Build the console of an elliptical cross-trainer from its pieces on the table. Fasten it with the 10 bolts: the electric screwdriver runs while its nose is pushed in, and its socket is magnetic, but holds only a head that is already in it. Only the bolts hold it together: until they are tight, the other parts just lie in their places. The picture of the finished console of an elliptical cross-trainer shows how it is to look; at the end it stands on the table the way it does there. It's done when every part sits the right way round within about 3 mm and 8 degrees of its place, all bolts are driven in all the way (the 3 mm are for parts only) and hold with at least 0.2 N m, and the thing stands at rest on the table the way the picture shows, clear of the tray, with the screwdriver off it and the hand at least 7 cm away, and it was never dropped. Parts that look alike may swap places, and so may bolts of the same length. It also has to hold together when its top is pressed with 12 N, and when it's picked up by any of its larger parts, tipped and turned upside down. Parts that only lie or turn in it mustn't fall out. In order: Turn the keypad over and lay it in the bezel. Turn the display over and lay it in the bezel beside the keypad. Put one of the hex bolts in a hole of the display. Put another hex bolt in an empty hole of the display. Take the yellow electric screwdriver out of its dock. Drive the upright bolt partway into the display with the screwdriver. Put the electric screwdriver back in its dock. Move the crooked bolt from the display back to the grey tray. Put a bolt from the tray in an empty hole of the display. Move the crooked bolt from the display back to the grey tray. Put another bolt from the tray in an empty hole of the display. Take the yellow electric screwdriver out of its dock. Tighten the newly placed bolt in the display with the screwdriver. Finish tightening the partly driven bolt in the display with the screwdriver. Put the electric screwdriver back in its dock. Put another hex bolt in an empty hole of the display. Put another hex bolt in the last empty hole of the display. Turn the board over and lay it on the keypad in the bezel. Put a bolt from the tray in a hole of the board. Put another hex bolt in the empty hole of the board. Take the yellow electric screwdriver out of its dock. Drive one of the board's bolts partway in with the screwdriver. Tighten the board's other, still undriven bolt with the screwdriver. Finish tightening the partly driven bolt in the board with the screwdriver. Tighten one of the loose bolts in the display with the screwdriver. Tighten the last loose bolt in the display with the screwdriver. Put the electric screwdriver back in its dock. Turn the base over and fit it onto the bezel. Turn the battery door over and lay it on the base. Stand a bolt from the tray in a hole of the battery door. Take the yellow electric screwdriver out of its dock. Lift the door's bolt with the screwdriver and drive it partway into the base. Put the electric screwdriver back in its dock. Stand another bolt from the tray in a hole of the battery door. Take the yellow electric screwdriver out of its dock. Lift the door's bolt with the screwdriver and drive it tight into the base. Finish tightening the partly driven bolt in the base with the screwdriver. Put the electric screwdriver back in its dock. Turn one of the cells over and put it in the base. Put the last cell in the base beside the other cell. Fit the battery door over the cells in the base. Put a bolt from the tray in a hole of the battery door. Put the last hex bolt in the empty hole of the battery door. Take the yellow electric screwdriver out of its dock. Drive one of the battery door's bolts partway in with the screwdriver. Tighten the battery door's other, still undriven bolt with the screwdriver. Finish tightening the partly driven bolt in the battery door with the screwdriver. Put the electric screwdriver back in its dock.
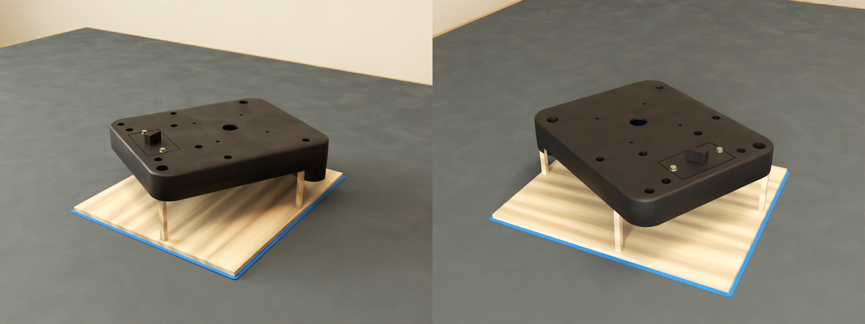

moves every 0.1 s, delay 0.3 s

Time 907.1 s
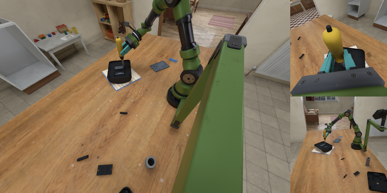C554 R456585401425552459452499588033e524510366

hold
hold
hold
R501504499
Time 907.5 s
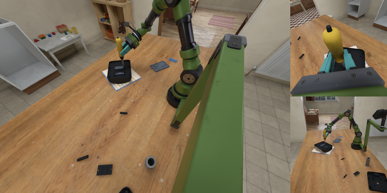C554 R456585401425552459452499588033e524510366

hold
hold
R500504499
hold
